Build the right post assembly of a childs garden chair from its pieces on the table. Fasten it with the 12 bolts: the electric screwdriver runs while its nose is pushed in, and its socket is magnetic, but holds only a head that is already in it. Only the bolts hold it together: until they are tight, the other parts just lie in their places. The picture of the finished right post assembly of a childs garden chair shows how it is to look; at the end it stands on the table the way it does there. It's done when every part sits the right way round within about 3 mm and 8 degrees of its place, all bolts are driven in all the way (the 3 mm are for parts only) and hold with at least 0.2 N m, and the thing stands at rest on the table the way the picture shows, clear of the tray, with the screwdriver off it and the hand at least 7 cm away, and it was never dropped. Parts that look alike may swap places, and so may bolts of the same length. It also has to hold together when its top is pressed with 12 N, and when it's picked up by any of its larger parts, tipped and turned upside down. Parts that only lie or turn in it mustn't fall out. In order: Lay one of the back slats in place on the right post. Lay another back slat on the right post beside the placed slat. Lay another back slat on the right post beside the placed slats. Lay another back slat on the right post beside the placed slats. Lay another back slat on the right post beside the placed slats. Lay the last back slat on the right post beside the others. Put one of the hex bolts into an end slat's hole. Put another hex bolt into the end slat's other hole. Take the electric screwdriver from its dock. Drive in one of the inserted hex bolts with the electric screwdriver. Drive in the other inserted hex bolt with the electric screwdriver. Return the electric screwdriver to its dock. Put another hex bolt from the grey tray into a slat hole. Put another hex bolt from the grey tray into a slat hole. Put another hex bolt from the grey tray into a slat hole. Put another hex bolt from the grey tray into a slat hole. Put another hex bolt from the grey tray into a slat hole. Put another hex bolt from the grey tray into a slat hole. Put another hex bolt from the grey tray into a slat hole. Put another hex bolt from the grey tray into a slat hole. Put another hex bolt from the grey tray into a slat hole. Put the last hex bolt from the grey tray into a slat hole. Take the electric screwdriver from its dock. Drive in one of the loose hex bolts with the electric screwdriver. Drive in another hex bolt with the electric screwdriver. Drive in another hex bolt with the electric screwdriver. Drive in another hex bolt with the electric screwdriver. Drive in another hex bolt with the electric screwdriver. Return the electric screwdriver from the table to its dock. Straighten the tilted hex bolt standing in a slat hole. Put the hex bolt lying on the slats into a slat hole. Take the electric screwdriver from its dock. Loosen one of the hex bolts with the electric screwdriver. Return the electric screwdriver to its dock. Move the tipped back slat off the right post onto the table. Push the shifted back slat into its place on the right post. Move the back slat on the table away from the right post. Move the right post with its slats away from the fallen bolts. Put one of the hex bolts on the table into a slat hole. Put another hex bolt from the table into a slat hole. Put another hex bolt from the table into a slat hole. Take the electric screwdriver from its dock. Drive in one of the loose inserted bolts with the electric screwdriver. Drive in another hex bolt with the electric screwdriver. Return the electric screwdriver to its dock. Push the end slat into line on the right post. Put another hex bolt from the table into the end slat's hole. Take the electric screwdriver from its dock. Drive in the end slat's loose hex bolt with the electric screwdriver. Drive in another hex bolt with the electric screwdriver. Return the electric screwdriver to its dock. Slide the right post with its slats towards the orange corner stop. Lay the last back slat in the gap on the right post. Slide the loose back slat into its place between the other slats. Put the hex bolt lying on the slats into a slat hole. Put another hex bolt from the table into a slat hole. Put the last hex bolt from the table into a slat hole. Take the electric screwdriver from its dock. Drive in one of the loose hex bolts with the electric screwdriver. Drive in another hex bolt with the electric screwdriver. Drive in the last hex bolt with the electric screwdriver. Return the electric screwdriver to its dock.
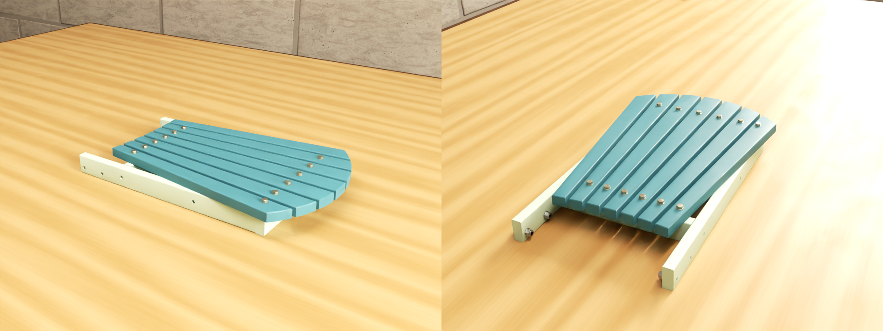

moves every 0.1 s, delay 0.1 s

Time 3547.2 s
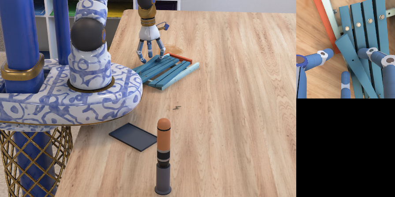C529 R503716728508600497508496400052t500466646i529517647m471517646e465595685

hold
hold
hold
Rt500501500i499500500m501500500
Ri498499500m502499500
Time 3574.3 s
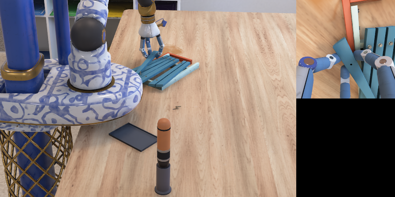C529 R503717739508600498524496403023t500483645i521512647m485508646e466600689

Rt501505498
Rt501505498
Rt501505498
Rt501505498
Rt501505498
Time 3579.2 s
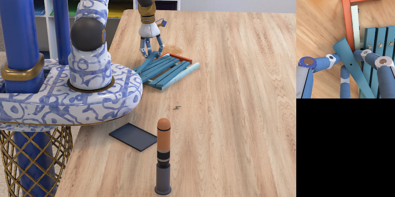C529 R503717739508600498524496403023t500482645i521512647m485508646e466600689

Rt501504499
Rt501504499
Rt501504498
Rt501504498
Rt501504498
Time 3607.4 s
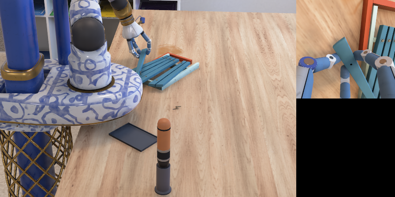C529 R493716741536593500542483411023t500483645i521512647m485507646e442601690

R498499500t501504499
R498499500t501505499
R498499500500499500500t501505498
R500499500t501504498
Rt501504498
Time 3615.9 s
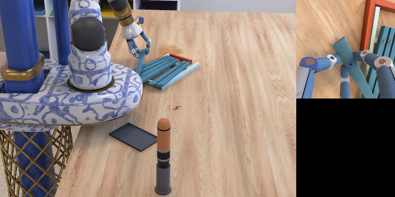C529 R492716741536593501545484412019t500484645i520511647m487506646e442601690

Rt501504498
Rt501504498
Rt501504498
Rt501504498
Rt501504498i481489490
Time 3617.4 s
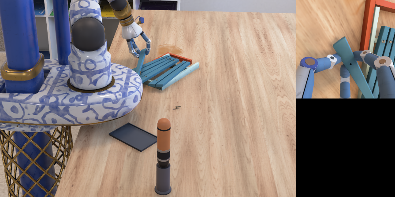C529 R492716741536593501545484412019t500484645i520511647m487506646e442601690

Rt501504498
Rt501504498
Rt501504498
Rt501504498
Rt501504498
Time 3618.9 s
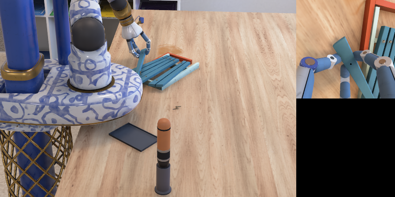C529 R492716741536593501545484412019t500484645i520511647m487506646e442601690

Rt501504498
Rt501504498
Rt501504498
Rt501504498
Rt501504499m510504497
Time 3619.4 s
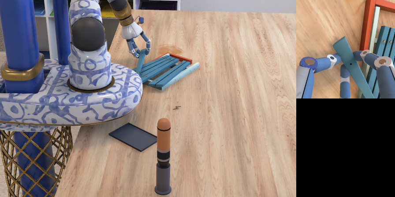C529 R492716741536593501545484412019t500484645i520511647m487506645e442601690

Rt501504499i481488490
Rt501504498
Rt501504498
Rt501504498
Rt501504499
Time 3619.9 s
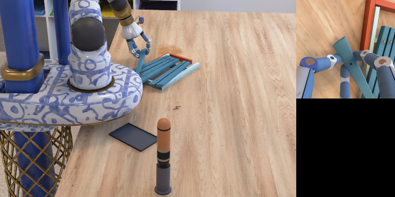C529 R492716741536593501545484412019t500484645i520511647m487506646e442601690

Rt501504499
Rt501504498
Rt501504498
Rt501504498
Rt501504498
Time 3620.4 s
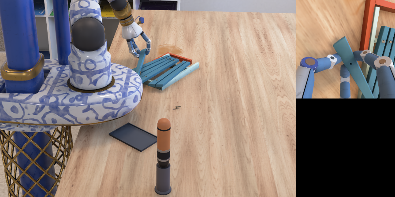C529 R492716741536593501545484412019t500484645i520511647m487506646e442601690

Rt501504498
Rt501504498
Rt501504498
Rt501504498
Rt501504498
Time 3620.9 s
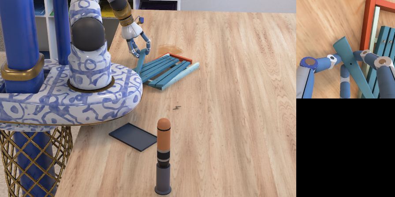C529 R492716741536593501545484412019t500484645i520511647m487506646e442601690

Rt501504498e508497499
Rt501504499e516495498
Rt501504499e519494497
R501499500500501499500t501504498m509504497
R501499499500502497500t501504498
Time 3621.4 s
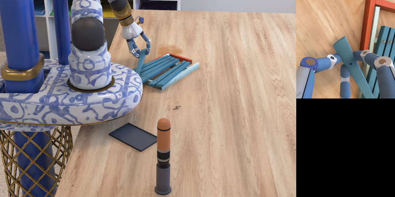C529 R492716741536593501545484412019t500484645i520511647m487506646e447599689

R501499500500502496500t501504498
R500499500500501495500t501504498
R500500500500501494500t501504498
R499500500500501493500t501504498
R499500500500500495500t501504498
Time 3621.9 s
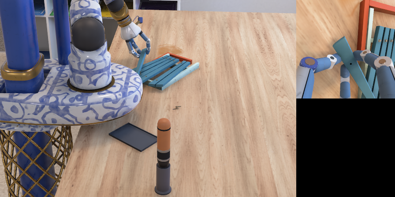C529 R493716741545589501540480410019t500484645i520511647m487506645e441601690

Rt501504498
R500499499500500499500t501504498
Rt501504498
Rt501504498
R500500500t501504498
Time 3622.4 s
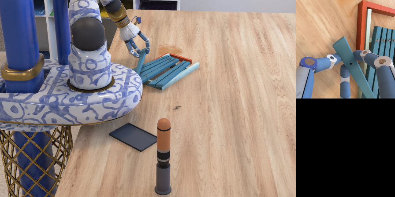C529 R493716741547588501540480411019t500484645i521511647m487506645e439602690

Rt501504498
Rt501504498
Rt501504498
Rt501504498
Rt501504499
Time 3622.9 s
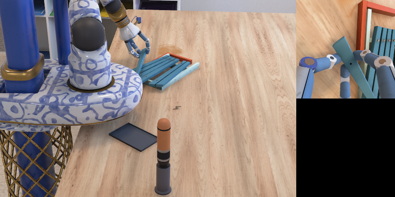C529 R493716741547588501540479411019t500484645i521511647m487506645e439602690

Rt501504499
Rt501504498
Rt501504498
Rt501504498i480489490
Rt501504498
Rt501504498
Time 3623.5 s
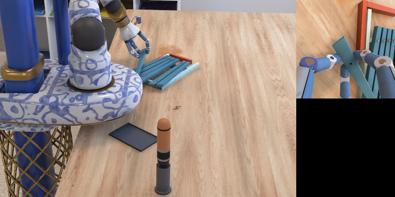C529 R493716741547588501540480411019t500484645i521511647m487506645e439602690

Rt501504498
Rt501504498
Rt501504498
Rt501504498
Rt501504498
Rt501504498
Rt501504499
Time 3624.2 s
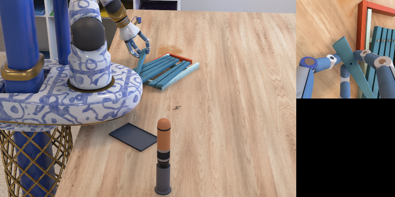C529 R493716741547588501540479411019t500484644i521511647m487506645e439602690

Rt501504499
Rt501504498
Rt501504498
Rt501504498
Rt501504498
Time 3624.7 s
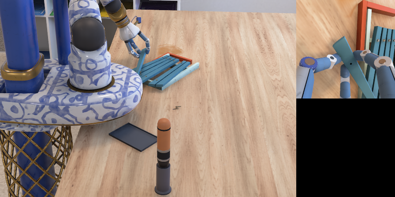C529 R493716741547588501540480411019t500484645i521511647m487506645e439602690

Rt501504498
Rt501504498
Rt501504498
Rt501504498
Rt501504498
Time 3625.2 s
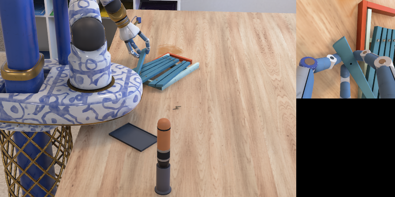C529 R493716741547588501540479411019t500484645i521511647m487506645e439602690

Rt501504498
Rt501504499
Rt501504499
Rt501504498
Rt501504498
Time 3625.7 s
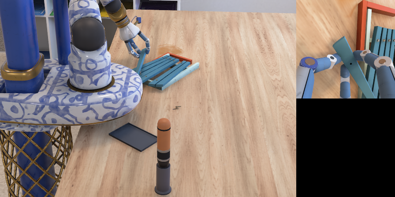C529 R493716741547588501540479411019t500484645i521511647m487506645e439602690

Rt501504498
Rt501504498
Rt501504498
Rt501504498
Rt501504498
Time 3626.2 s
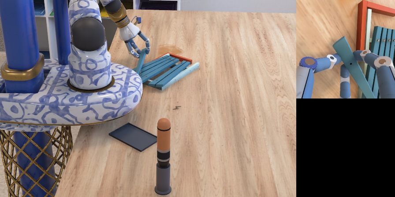C529 R493716741547588501540479411019t500484645i521511647m487506645e439602690

Rt501504498
Rt501504498
Rt501504498
Rt501504498
Rt501504499
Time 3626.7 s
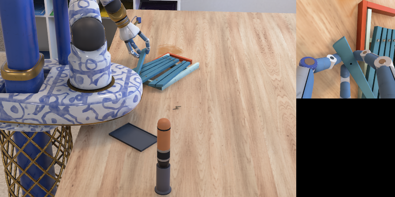C529 R493716741547588501540479411019t500484644i521511647m487506645e439602690

R499500500500499500500t501504499e504498499
R498500500t501504498
Rt501504498
R499499500500499500500t501504498
R498499500t501504498
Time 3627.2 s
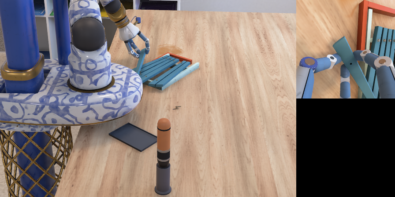C529 R492716741547588501541479411019t500484645i521511647m487506645e440602690

Rt501504498
R498500500500499500500t501504498
R498500500t501504498
Rt501504498
R498499500500499500500t501504498
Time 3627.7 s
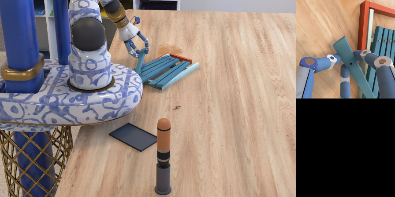C529 R492716741547588502542479412019t500484645i521511647m487506645e439601690

Rt501504498
R498499500500499500500t501503499
Rt501503499e503498499
R497499501500499500500t501503499
Rt501503499
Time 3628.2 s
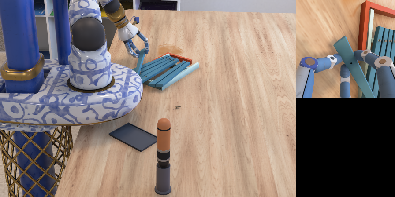C529 R491716741547588502543479412020t500485644i521512648m487506645e440601690

R500499500500500500500t501503499
Rt501503499
Rt501503499
Rt501503499
Rt501503499i480488489m510502497
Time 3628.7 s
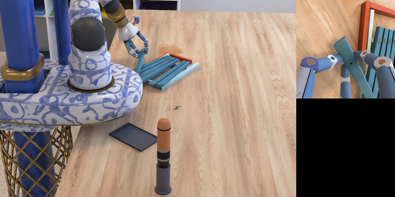C529 R491716741547588502543479412016t500486644i518510647m488507645e440601690

R500500500t500506497i484491493m511494494
hold
Rm510495494
Ri484491492m508500496
Rm507501497
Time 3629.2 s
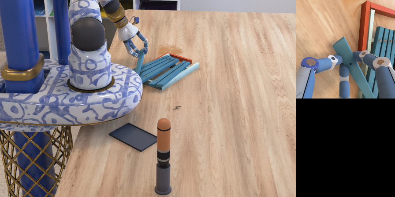C529 R491716741547588502543479412014t500486644i518510647m490502643e440601690

Ri484490492
Rm508502498
hold
Ri484489491m508503497
R500500500500499500500m508503497
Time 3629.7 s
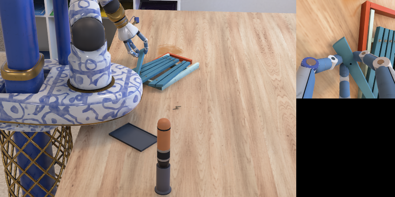C529 R491716741547588502543479412014t500487644i518510647m490503644e440601690

hold
Rm508504497
Ri484488491
hold
hold
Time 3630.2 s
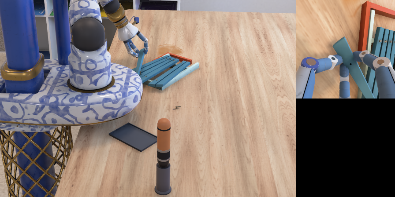C529 R491716741547588503544479413013t500487644i518510647m490503643e440601690

Rm508505498
hold
Ri484487491
Rm508506499
hold
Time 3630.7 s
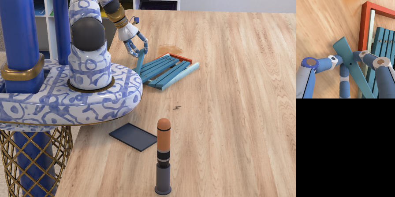C529 R491716741547588503544479413013t500487644i518510647m490503643e440601690

hold
hold
Ri484487490
hold
hold
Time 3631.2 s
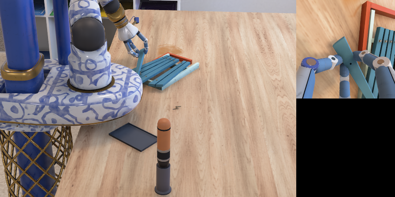C529 R491716741547588503544479412013t500487644i519509647m490503644e440601690

hold
hold
Ri484486490
hold
Rm507507498
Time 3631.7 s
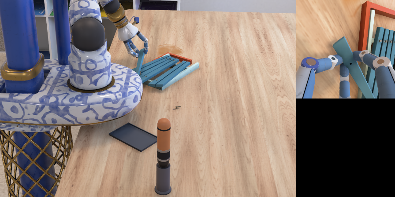C529 R491716741547588503544479412013t500487644i519509647m490503644e440601690

hold
Rt500504498
hold
hold
hold
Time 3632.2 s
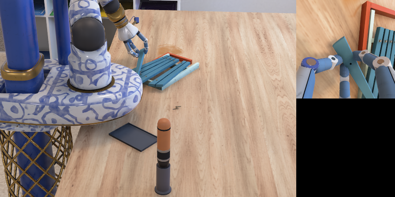C529 R491716741547588503544479412014t500487644i519509647m490503644e440601690

hold
hold
hold
hold
Rm507507499
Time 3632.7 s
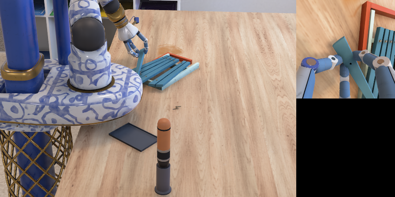C529 R491716741547588503544479412014t500487644i519509647m490503644e440601690

Ri483487490
Rt501504498
Rt501504498
Rt501504498
Rt501504498
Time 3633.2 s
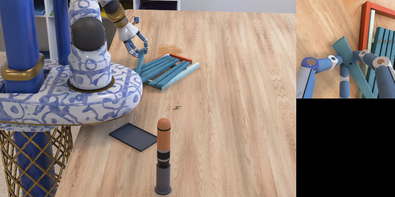C529 R491716741547588503544479412014t500487644i519509647m490503644e440601690

Rt501504498
Rt501504498m506507499
Rt501504498
Rt501504498
Rt501504498
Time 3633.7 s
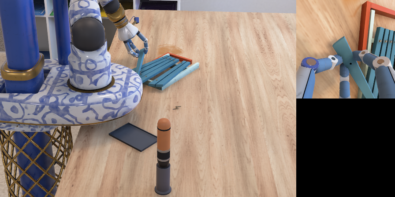C529 R491716741547588503544479413014t500487644i519509647m490503644e440601690

Rt501504498
Rt501504498
Rt501504498
Rt501504498i482488489
Rt501504498
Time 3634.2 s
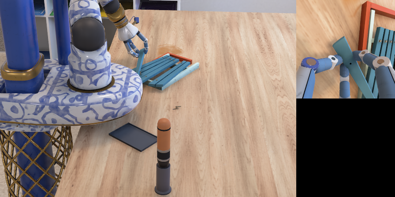C529 R491716741547588503544479413014t500487644i519509647m490503644e440601690

Rt501504498
Rt501504498
Rt501504498i482488490
Rt501504498
Rt501504498
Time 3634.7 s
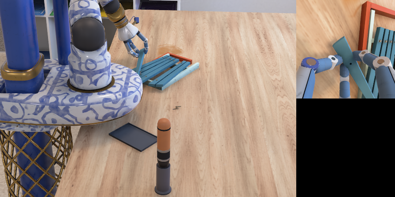C529 R491716741547588503544479413014t500487644i519509647m490503644e440601690

Rt501504498m506506499
Rt501504498
Rt501504498
Rt501504498
Rt501504498
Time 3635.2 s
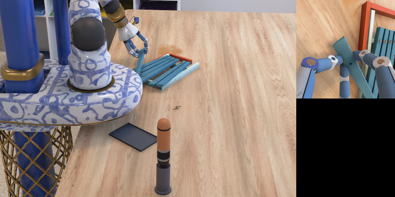C529 R491716741547588503544479413014t500487644i519509647m490503644e440601690

Rt501504498
Rt501504498
Rt501504499
Rt501502499i490493495m503502500
Rt500500499i499499500m501500500
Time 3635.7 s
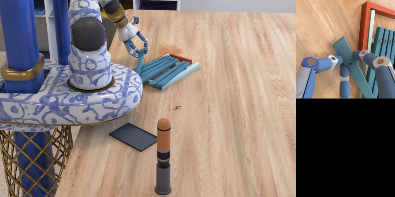C529 R491716741547588503544479413014t500487644i519509647m489503644e440601690

Rt500499500i501500500m499501500
Rt500498500i501501500
Rt500498500m498502500
Ri500500499
R499500500t500497500i501501499m497503500
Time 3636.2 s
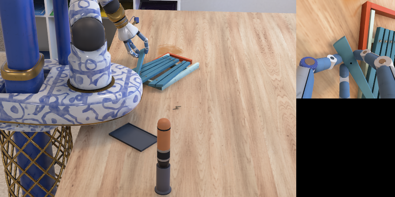C529 R491716741547588503544479413019t500485644i522511648m488504644e440601690

Ri501500499
R498501500t500496501i503501499m494504501
R497501500t500495502i501501499m494505502
R497501500t500493502i502503499m493506502
Rt500494501
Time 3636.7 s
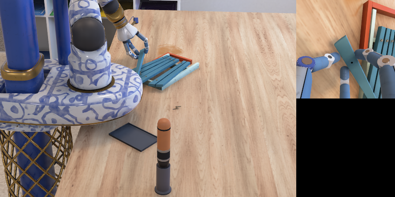C529 R490716741547588503544479413032t500478646i525513647m480510646e439601690

R499501499t500496501m496503501
R499500499i499501500
Rt500499500m499502500
Rt500499500i498500500
R500500500i498499500
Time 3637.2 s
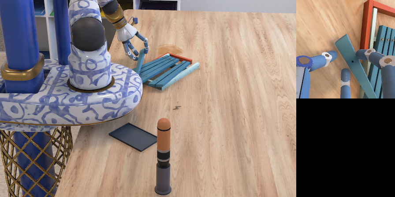C529 R490716741547588503544479413039t500474646i526515646m477513646e439601690

hold
hold
Ri498498500
hold
Ri497498499
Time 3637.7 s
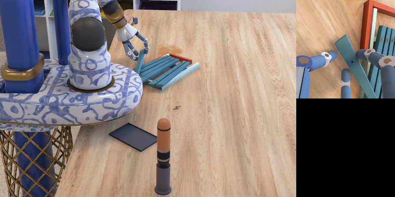C529 R490717741547588503544479413040t500473646i526515647m477514646e439601690

Ri497498499
hold
hold
hold
hold
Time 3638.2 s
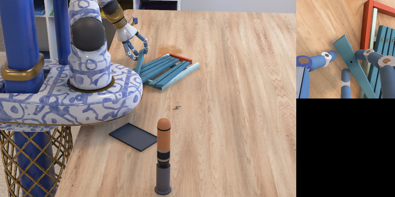C529 R490717741547588503544479413038t500473646i525514647m477514646e439601690

hold
hold
hold
hold
hold
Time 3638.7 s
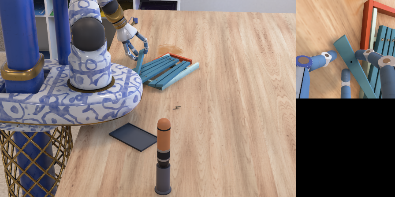C529 R490717741547588503544479413038t500473646i525514647m477514646e439601690

hold
hold
hold
hold
hold
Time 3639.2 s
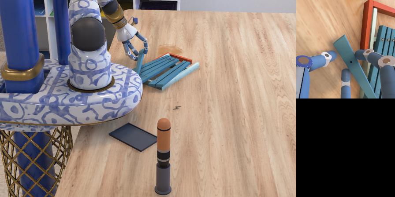C529 R490717741547588503544479413038t500473646i524514647m477514646e439601690

hold
hold
hold
hold
hold
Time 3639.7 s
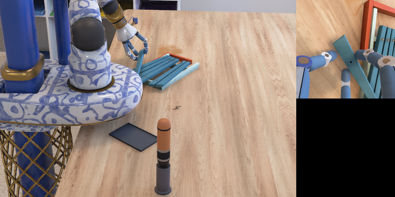C529 R490717741547588503544479413038t500473646i524514647m477514646e439601690

hold
hold
hold
hold
hold
